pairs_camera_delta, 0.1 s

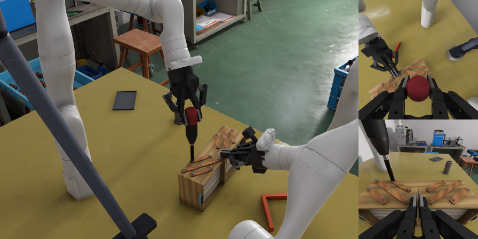R 156 109 1188, -75 0 66, 57 -51 64, 4. L 33 -12 1085, 23 96 14, -92 27 -30, 35. Camera 945, -4 -80 -60

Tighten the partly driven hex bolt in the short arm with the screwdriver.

R: position x=+0 y=+5 z=+2 rotation rx=-0.5 ry=+0.3 rz=-0.4 grip=+3 | L: position x=+0 y=+3 z=+3 rotation rx=+0.1 ry=-0.1 rz=+0.1 grip=-15
